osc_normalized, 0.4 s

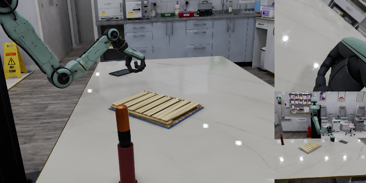R 516 451 57, 0 6 -100, 91 42 3, 0, tips 23 49 129, 25 64 131, 8 53 80, -13 50 71. Base. Camera 870 -999 445, -23 92 -32, 97 22 -5

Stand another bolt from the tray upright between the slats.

[0.328, -0.442, 0.006, -0.042, -0.019, -0.271, 1.00, 0.000, 0.000, 0.000, 0.000, 0.000, 0.000, 0.000, 0.000, 0.000, 0.000, 0.000, 0.000, 0.000, 0.000, 0.000]
